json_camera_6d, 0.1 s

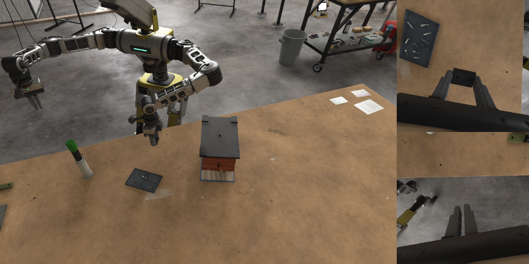R -728 -117 1091, -1 71 71, -86 36 -37, 7. L -207 37 1139, -1 71 70, 15 -70 70, 42. Base. Camera 960, 0 -71 -71
{"right": {"position": [-0.728, -0.117, 1.091], "rotation": [0.510, 0.610, -0.607, -0.860, 0.355, -0.366], "gripper": 0.007}, "left": {"position": [-0.207, 0.037, 1.139], "rotation": [-0.989, -0.106, 0.100, 0.146, -0.696, 0.703], "gripper": 0.042}, "base": [0.000, 0.000, 0.000]}

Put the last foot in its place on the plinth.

{"right": {"position": [-0.728, -0.117, 1.091], "rotation": [0.510, 0.610, -0.607, -0.860, 0.355, -0.366], "gripper": 0.009}, "left": {"position": [-0.167, 0.028, 1.111], "rotation": [-0.990, -0.102, 0.098, 0.141, -0.698, 0.702], "gripper": 0.032}, "base": [0.000, 0.000, 0.000]}
